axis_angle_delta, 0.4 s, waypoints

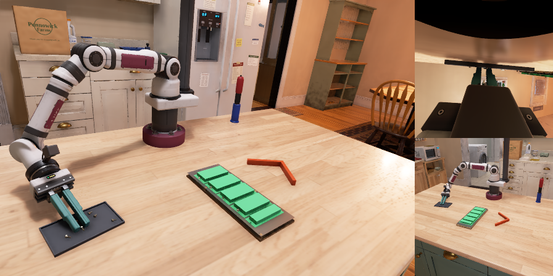R 365 -387 16, 87 28 -42, -30 95 0, 11. Camera 863 -447 431, -73 56 -39, 58 81 9

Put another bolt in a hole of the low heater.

position: 0.0 0.0 -0.2; gripper: 0.0
